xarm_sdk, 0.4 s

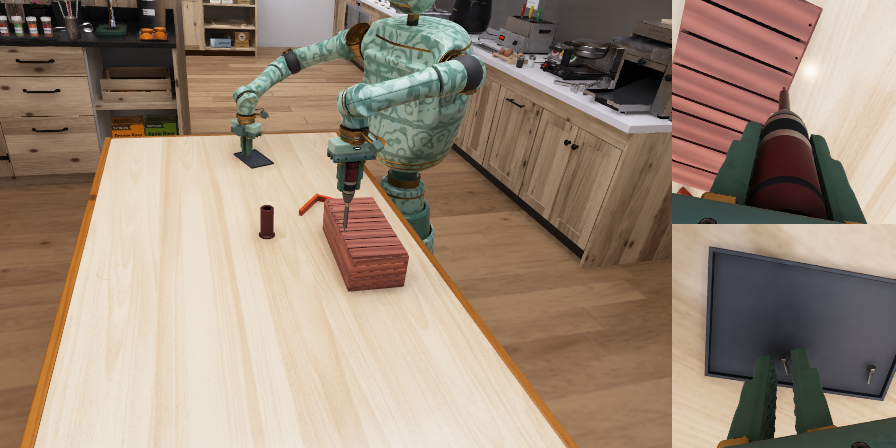R 459 -399 789, 0 0 -100, -37 93 0, 13. L 586 360 1012, 0 0 -100, 97 -26 0, 33. Base. Camera 1341 1231 1575, -55 -66 -51, -79 60 7
right.set_servo_cartesian([458.8, -399.2, 789.1, -179.9, -0.1, -158.5])
right.set_gripper_position(100)
left.set_servo_cartesian([586.3, 359.9, 1012.1, 179.8, 0.0, 75.0])
left.set_gripper_position(259)
base.move(0.0, 0.0, 0.0)

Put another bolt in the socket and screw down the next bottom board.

left.set_servo_cartesian([586.3, 360.3, 1004.4, 179.7, 0.0, 75.0])
left.set_gripper_position(0)
base.move(0.0, -0.1, 0.0)
